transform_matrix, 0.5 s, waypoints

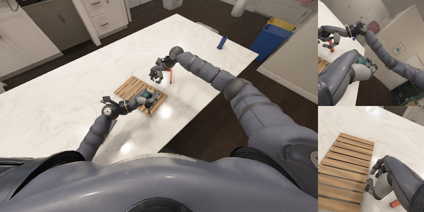R 565 13 65, -37 14 -92, 70 69 -18, 4, tips 18 33 107, 18 61 108, 7 44 74, -10 41 66, -21 39 60. L 342 -14 207, -34 -94 4, -94 34 -8, 0, tips 35 -65 102, 20 -37 69, 5 -36 69, -9 -31 65, -22 -29 63. Base. Camera 115 -1 598, 46 -1 -89, -2 -100 0
right matrix: -0.611 0.698 -0.372 0.565 0.707 0.693 0.140 0.013 0.356 -0.177 -0.918 0.065; gripper: 0.004; thumb: 0.018 0.033 0.107; index: 0.018 0.061 0.108; middle: 0.007 0.044 0.074; ring: -0.010 0.041 0.066; little: -0.021 0.039 0.060
left matrix: -0.061 -0.939 -0.340 0.342 0.063 0.336 -0.940 -0.014 0.996 -0.078 0.038 0.207; gripper: 0.000; thumb: 0.035 -0.065 0.102; index: 0.020 -0.037 0.069; middle: 0.005 -0.036 0.069; ring: -0.009 -0.031 0.065; little: -0.022 -0.029 0.063
base: 0.000 0.000 0.000

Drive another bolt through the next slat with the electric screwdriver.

right matrix: -0.612 0.698 -0.372 0.565 0.707 0.693 0.140 0.013 0.356 -0.177 -0.918 0.065; index: 0.019 0.060 0.108; middle: 0.006 0.044 0.074
left matrix: -0.063 -0.938 -0.340 0.342 0.056 0.336 -0.940 -0.014 0.996 -0.078 0.031 0.202; thumb: 0.034 -0.071 0.098; index: 0.022 -0.045 0.055; middle: 0.005 -0.045 0.055; ring: -0.010 -0.042 0.053; little: -0.022 -0.041 0.047
